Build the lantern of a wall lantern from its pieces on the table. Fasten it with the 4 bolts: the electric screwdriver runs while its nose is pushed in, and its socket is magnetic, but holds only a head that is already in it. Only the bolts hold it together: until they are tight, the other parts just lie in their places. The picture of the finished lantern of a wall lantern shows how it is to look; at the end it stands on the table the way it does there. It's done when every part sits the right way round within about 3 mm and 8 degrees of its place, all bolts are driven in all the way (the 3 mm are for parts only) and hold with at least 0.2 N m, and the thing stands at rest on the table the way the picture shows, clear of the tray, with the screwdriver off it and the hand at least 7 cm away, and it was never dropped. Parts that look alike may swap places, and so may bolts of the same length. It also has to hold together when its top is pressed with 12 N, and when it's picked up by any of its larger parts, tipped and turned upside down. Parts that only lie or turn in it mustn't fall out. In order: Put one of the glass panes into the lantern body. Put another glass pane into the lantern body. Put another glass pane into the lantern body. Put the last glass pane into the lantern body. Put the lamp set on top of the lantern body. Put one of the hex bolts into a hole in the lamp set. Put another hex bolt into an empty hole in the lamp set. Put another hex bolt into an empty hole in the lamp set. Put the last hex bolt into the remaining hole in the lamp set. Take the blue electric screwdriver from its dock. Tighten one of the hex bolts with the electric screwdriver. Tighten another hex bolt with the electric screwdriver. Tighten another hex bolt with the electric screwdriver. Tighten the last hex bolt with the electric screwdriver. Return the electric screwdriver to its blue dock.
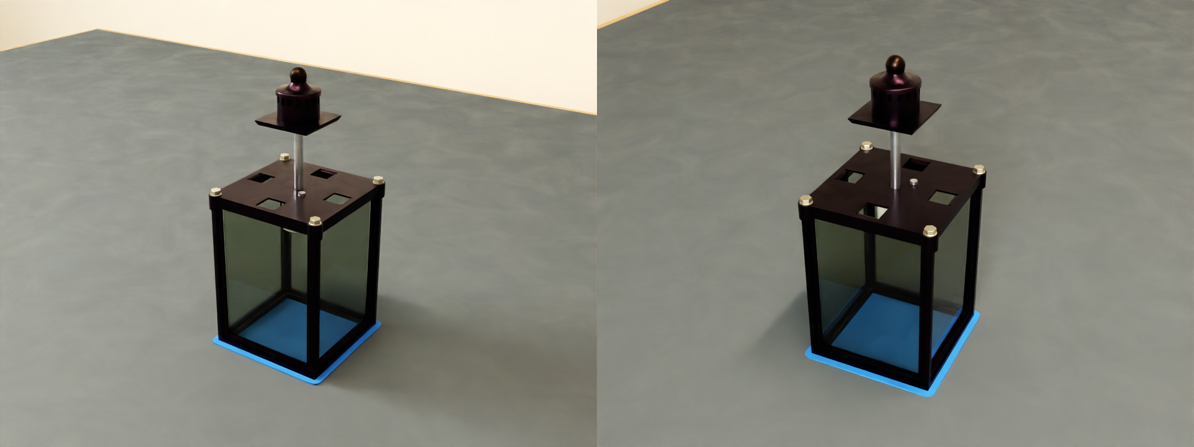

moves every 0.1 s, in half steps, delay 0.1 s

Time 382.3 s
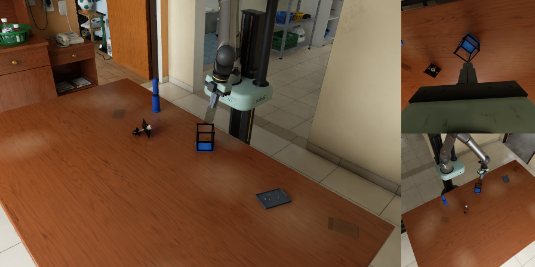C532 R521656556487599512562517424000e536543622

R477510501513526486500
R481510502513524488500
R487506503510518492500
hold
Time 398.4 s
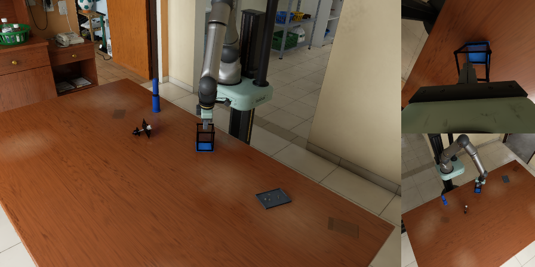C532 R516686563501597522503522403000e530557604

R500510500
R500510500
R498510500
R500500500
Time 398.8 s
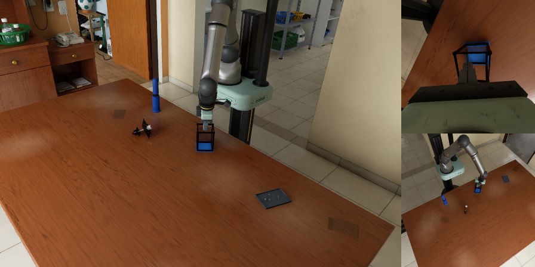C532 R516687563501597523503523403000e530557603

hold
hold
hold
hold
hold
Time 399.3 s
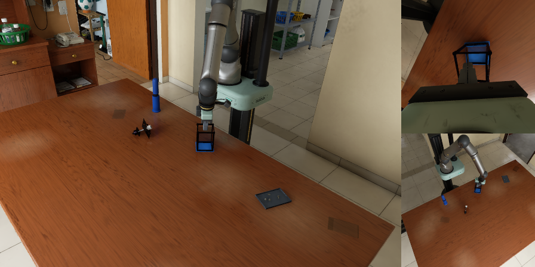C532 R516687563501597523503523403000e530557603

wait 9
R499500504
R499500506
R499500506
hold
R502502502
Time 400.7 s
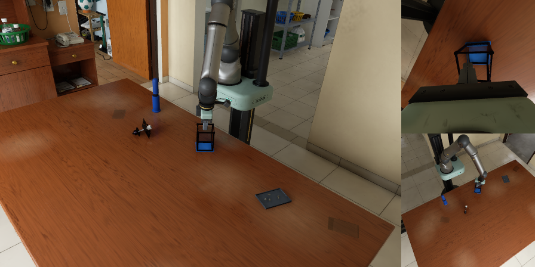C532 R516687564501597522503522403000e530557604

R502504502
R500504502
R500504500
hold
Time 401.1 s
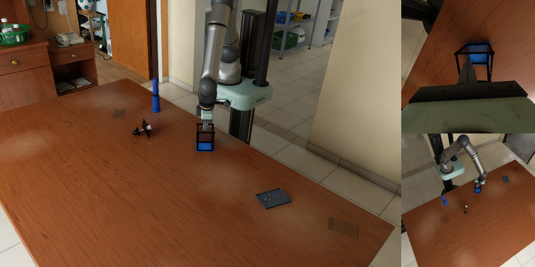C532 R516687564501598522503522403000e530557604

hold
hold
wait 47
R500504502500500500514
R500502500500500500509
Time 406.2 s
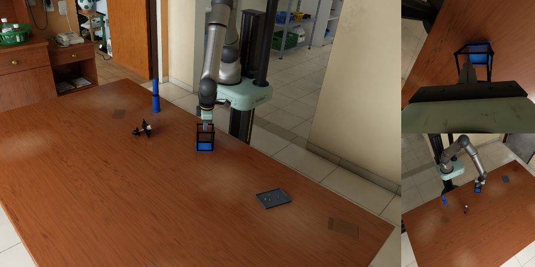C532 R516688564501597522503522403010e530557603

R500500500500500500511
R501494496510500500500
R499490494522500503500
R499488496526500501500
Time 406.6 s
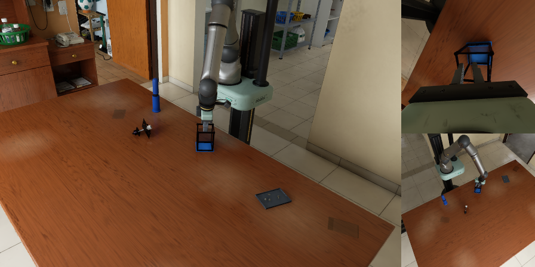C532 R516687563500595530502530405020e531559601

R501486504526498501500
R499488514518500502500
R500490518508500500500
R499494522
